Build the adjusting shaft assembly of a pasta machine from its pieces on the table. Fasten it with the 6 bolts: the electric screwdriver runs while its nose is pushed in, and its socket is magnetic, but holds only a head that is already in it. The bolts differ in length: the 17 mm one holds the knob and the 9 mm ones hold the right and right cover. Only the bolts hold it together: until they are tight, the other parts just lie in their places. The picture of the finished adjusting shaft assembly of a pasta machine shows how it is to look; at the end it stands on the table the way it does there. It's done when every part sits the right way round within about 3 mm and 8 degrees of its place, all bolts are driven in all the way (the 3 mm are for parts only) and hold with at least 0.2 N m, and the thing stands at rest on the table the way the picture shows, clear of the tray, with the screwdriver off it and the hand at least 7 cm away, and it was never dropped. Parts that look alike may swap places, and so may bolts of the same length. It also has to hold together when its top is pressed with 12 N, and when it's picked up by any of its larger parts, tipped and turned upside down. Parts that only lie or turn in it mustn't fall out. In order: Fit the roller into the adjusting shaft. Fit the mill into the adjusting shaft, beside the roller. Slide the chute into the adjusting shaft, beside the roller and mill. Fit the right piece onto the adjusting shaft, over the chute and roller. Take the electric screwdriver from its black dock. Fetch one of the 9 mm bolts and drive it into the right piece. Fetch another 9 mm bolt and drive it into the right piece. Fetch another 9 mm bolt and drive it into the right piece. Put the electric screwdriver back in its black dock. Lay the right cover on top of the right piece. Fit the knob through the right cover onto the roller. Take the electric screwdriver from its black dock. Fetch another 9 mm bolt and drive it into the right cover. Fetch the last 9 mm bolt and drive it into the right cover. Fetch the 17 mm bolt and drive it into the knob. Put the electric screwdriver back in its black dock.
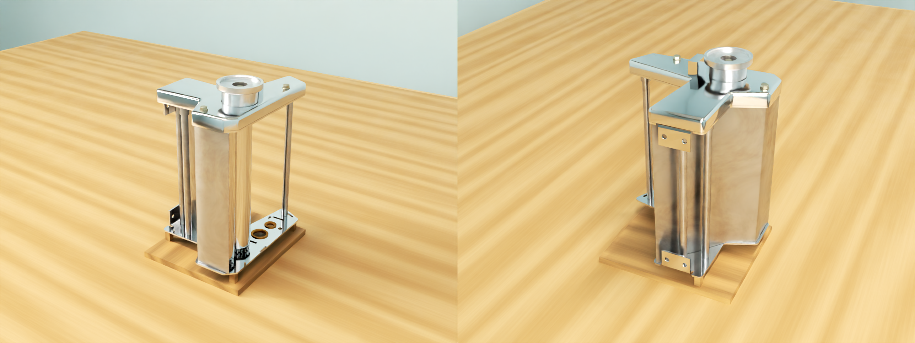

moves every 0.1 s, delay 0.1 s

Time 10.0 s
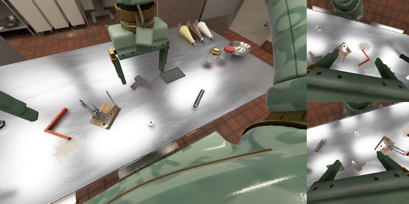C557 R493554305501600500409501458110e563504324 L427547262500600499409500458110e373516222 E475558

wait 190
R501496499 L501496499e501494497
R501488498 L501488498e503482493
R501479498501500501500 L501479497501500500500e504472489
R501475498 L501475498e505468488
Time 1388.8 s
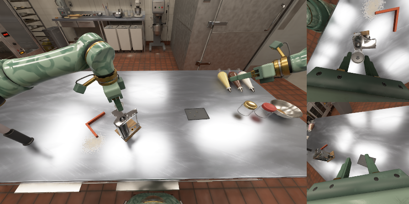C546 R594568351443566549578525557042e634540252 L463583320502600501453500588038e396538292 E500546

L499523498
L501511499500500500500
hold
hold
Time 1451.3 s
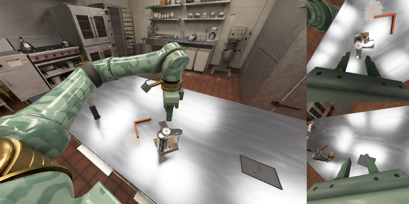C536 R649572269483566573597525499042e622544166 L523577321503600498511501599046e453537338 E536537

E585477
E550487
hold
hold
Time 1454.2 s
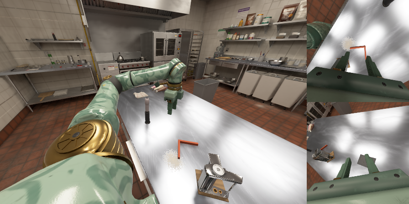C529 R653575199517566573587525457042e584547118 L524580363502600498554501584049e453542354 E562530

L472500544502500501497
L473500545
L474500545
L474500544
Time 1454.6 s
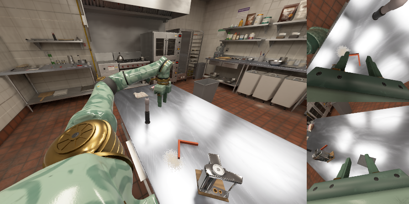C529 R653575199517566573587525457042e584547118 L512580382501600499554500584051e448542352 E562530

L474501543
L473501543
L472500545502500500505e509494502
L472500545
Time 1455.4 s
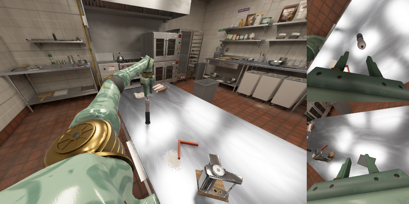C530 R654576199517566573587525457042e585547118 L491582418501600499554500584053e457541354 E562530

L498498505
hold
hold
hold
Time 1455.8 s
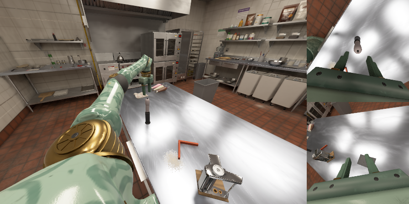C529 R654576199517566573587525457042e585547118 L489582422501600500554499584053e461540355 E562530

hold
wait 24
L499501500
L498510499
L497521498
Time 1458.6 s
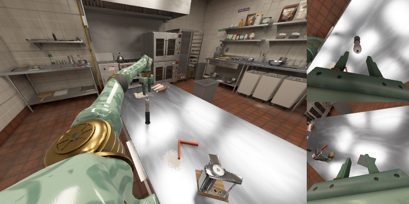C529 R654576199517566573587525457042e585547118 L489582422501600501554499584053e461540355 E562530

L497527498499500501500
L497528499
L499527499
L499525499
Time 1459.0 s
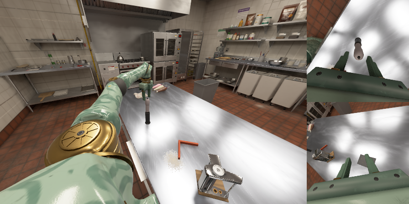C529 R654576199517566573587525457042e585547118 L488594421499600500554501584053e459544355 E562530

L499524500
L499524500
L500523500
L500521500
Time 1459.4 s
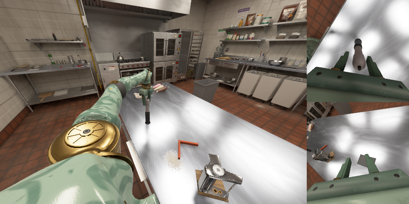C529 R654576199517566573587525457042e585547118 L488603421500600500554501584053e458548355 E562530

L500513500
hold
hold
L499499500500500500460
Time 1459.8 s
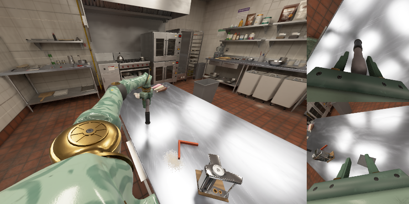C529 R654576199517566573587525457042e585547118 L488609421500600500554500584053e458550355 E562530

L499500500500500500460
L500500500500500500460
L500500499500500500490
L500500499500500500490
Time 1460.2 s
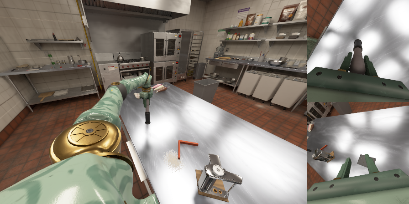C529 R654576199517566573587525457042e585547118 L488609421500600500554500584035e458550355 E562530

L500500499500500500490
hold
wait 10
L500492500
L500481500
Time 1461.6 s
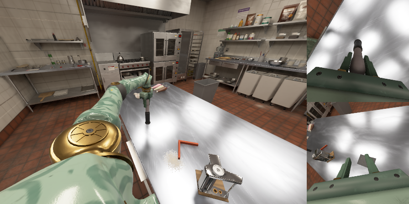C529 R654576199517566573587525457042e585547118 L488609421500600500554500584035e458549355 E562530

L500470500
L499463499
L500461498
L500461498
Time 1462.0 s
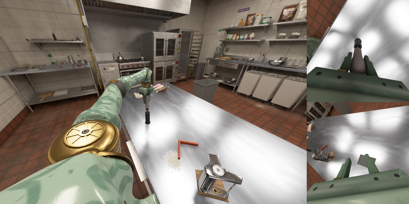C530 R654576199517566573587525457042e585547118 L488599421500600500554500584034e458546355 E562530

L501461499
L500461500
L500464500
L500467500
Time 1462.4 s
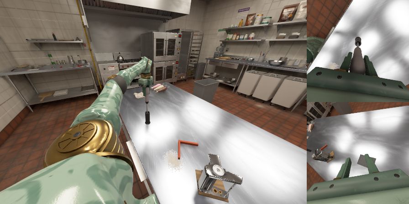C530 R654576199517566573587525457042e585547118 L488583421500600500554500584034e460541355 E562530

L500477500
L500488500
hold
hold
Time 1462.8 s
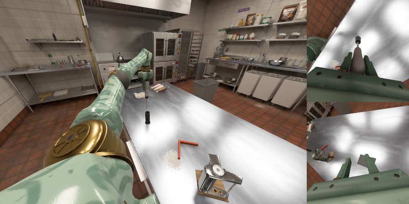C529 R654576199517566573587525457042e585547118 L488573421500600500554500584034e463536355 E562530

hold
hold
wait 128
B500494500
B500482500
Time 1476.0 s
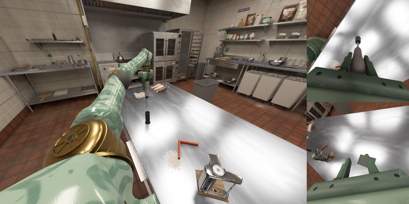C530 R654576199517566573587525457042e585547118 L488573421500600500554500584034e463536355 E562530

B500472500
B500471500
B500479500
hold
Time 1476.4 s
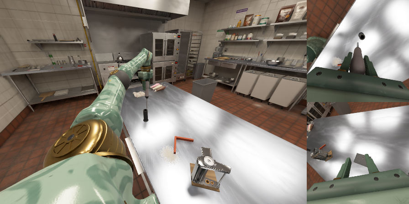C529 R653577199517566573587525457042e584547119 L488573421500600500554500584034e463536356 E562530

hold
L498501502
hold
hold
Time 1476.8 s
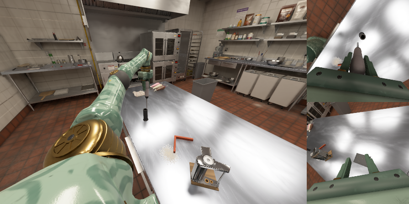C530 R654576199517566573587525457042e585547117 L488573421500600500554500584034e463536354 E562530

hold
hold
hold
hold
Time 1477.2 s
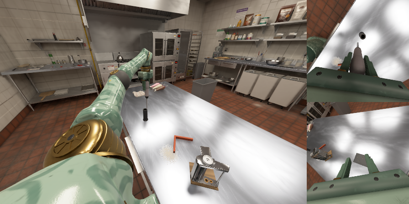C530 R654576199517566573587525457042e585547118 L488573421500600500554500584034e463536354 E562530

hold
hold
hold
hold
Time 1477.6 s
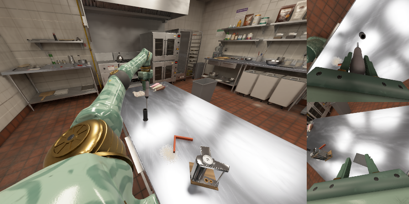C530 R654576199517566573587525457042e585547118 L488573421500600500554500584034e463536355 E562530

hold
E496500
E479504
E450511
E415520
E385527
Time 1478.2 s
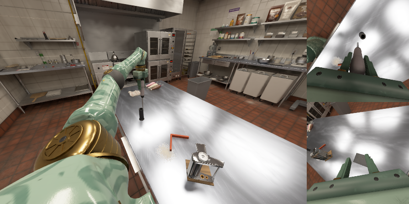C530 R655576206514566574589525461042e589547121 L479573420500600500550500587034e458536353 E560530

E364532
E355534
E359533
E378528
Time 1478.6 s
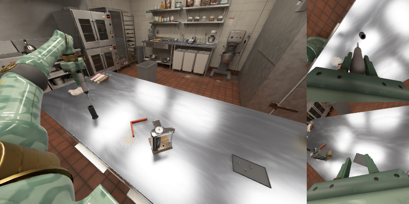C537 R641573291473566570596525514042e630544185 L379570381500600500497500600034e396532312 E528538

E407521
E444513
hold
hold
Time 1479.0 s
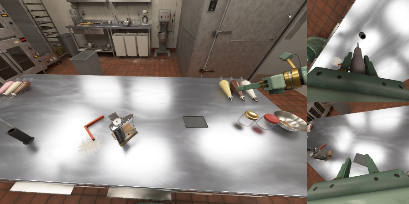C543 R602570345447566553582525552042e635541243 L326567319500600500456500590034e370530263 E503543

hold
hold
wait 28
R500501499501499499503
R498505499502496496500
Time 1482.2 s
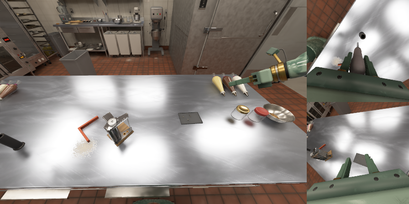C544 R594570351444566549579525557042e634541251 L321567308500600500451500587034e368530256 E500544

R496510500503493493497
R493514500504490490500
R492516500505488488496
R492516500506487487500
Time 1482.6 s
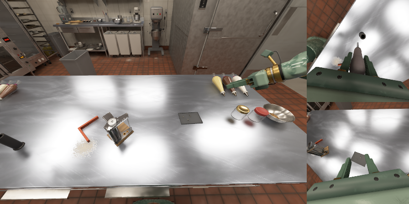C544 R593573351445569547576517563041e633541253 L321567309500600500451500587034e368530256 E500544

R492516500506487487500
R492516500505487488500
R492516500505487488496
R492516501505487488500
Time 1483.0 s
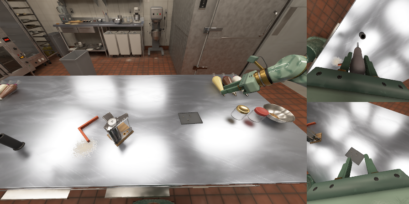C544 R589581351450576542562497578038e632542256 L321567309500600500451500587034e368530256 E500544

R492516501504486488500
R492516500504486489500
R492516500504485489497
R492516500504485489507
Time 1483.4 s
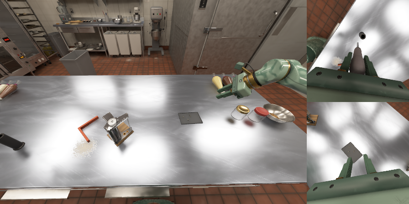C544 R585588351456581538543482589034e630543260 L321567308500600500451500587034e368530256 E500544

R493517500503485489500
R492517500503485490500
R492517501503485490496
R492518501503485490500
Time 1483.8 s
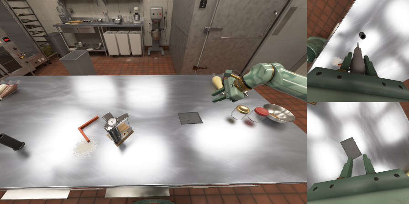C544 R582595352461586533522473594031e627545265 L321567308500600500451500587034e368530256 E500544

R492517501502485490496
R492517500502484490500
R492516500502484490500
R492516500502484491500
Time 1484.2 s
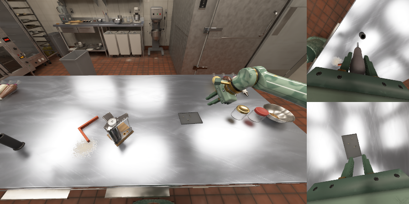C544 R578603352467590528492468595025e624546270 L321567308500600500451500587034e368530256 E500544

R491515500502484491497
R491516500501484491507
R492516501501484492500
R493516501500483492500
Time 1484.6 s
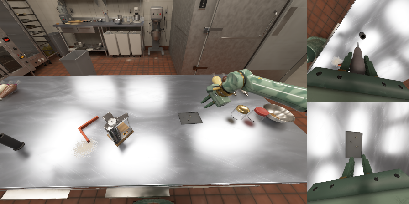C544 R574610352474594522466469589022e620547275 L321567308500600500451500587034e368530256 E500544

R493516500500483492496
R492516500500483492500
R492516500500483493500
R493515500500483493500
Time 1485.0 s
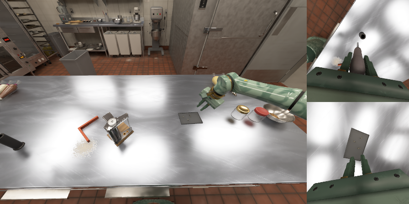C544 R571618353480597517441475577018e615548280 L321567308500600500451500587034e368530256 E500544

R493515500499483493497
R492515500499483493500
R492516500499483493500
R492516500498483494500
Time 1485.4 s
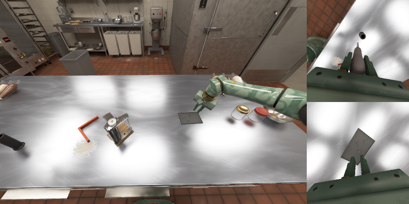C544 R568624353486598511422482559015e609549285 L321567308500600500451500587034e368530256 E500544

R491515501498482494496
R492515501498482494500
R492515501498483495500
R492515500497483495500
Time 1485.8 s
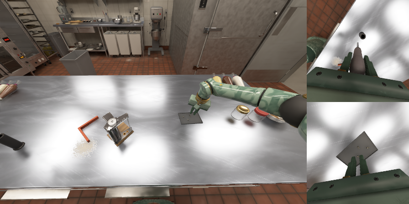C544 R565630353492600506409491540011e601552291 L321567308500600500451500587034e368530256 E500544

R493514500497484495500
R494512500498486496500
R496508500499490497503
R498504499499495499500
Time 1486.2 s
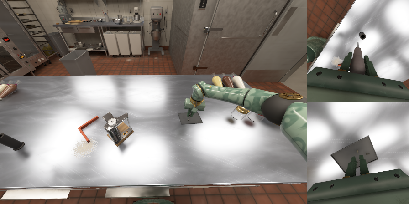C544 R561637354499600500401499515011e593554294 L321567308500600500451500587034e368530256 E500544

R500501499500499500495
hold
R501499500
R500499500500500500500
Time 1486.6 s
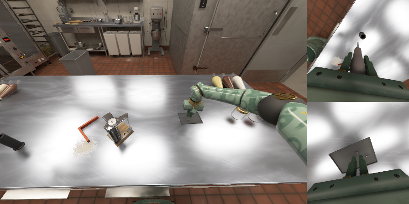C544 R561639354500600499401500511009e592555295 L321567308500600500451500587034e368530256 E500544

hold
hold
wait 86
R500500499
R500508499
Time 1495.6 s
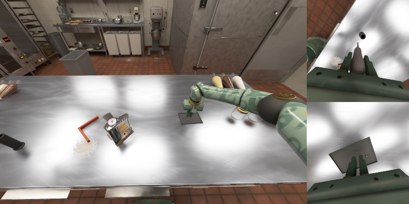C544 R561639354500600499401500511009e591555295 L321567308500600500451500587034e368530256 E500544

R501517499500501500500
R501517500
R501511500
R501505500
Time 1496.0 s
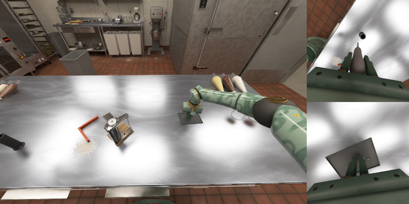C544 R561644354500600499401500512009e590558295 L321567308500600500451500587034e368530256 E500544

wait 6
R500500499
hold
R500501499
hold
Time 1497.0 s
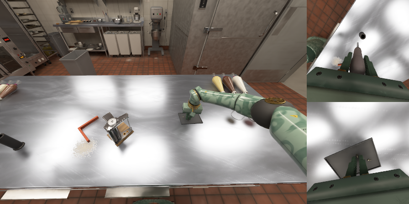C544 R561646354500600499401501512009e589559295 L321567308500600500451500587034e368530256 E500544

R500501500
R501501500
R500500500
hold
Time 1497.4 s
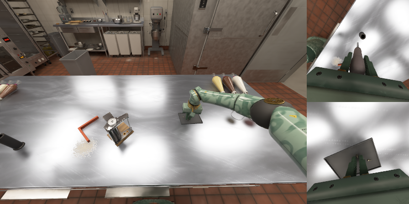C544 R561646354500600499401501512009e589559295 L321567309500600500451500587034e368530256 E500544

hold
R501500499
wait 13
R501500500500500500491
hold
R500500499
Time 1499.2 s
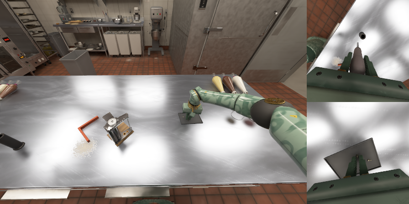C544 R561646354500600499401500512009e589559295 L321567308500600500451500587034e368530256 E500544

hold
hold
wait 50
R500493500 L509496501500503499500
R499484500 L520494504501507498500
